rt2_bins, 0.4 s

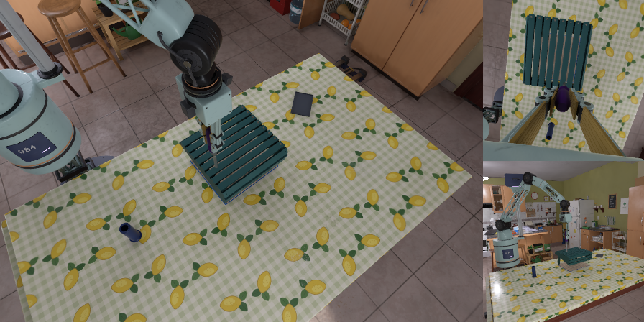R 646 538 366, -1 1 -100, 100 6 -1, 30. Base. Camera 1076 345 1050, -41 29 -87, 57 82 0

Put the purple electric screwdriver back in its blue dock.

0 153 59 127 128 129 128 255 128 128 128
